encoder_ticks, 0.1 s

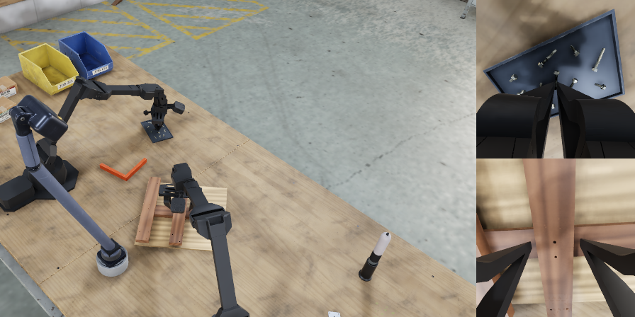R joints 63 39 66 0 74 -158, 302 -3 38, 0 0 -100, 66 -76 0, 62. L joints 6 37 75 0 68 -39, 562 413 15, 0 0 -100, 71 70 0, 2. Camera -453 -778 1339, 59 43 -69, 66 -74 10
2761,2497,2798,2047,2895,247,62,2121,2468,2905,2048,2820,1604,2

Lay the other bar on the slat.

2761,2498,2798,2046,2895,248,51,2121,2468,2905,2048,2820,1604,0
